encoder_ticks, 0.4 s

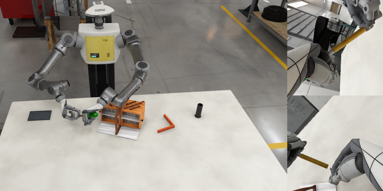R joints 36 44 -28 110 52 -65 116, 715 -154 149, 19 90 -39, 72 -40 -57, 0, tips 19 45 123, 20 56 124, 7 47 75, -11 45 66. L joints 78 25 -72 50 -73 19 117, 848 -99 178, 64 -16 -75, -18 92 -34, 0, tips 23 -65 115, 22 -42 71, 6 -40 72, -10 -39 64. Torso joints 633. Base. Camera 2077 -5 1333, -78 15 -60, 15 99 5
2462,2545,1729,3299,2644,1313,3370,0,19,45,123,20,56,124,7,47,75,-11,45,66,2941,2328,1233,2616,1216,2264,3377,0,23,-65,115,22,-42,71,6,-40,72,-10,-39,64,633,0,0,2048

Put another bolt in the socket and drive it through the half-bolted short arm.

2483,2553,1763,3223,2848,1327,3254,0,18,48,122,20,55,123,7,47,75,-11,45,65,2943,2329,1231,2618,1215,2266,3381,0,25,-71,110,22,-50,61,5,-50,65,-11,-47,58,633,0,0,2048
